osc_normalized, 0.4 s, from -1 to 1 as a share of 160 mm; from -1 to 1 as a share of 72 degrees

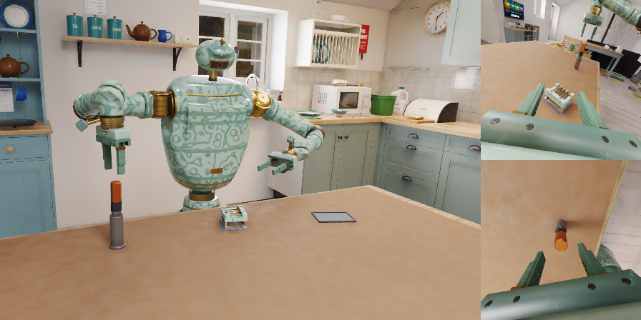R 492 -500 251, -1 2 -100, -95 -32 1, 60. L 449 70 182, 31 -93 -21, -95 -32 0, 60. Base. Camera 1618 -724 549, -84 49 -23, 49 87 4

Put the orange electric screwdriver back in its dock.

done
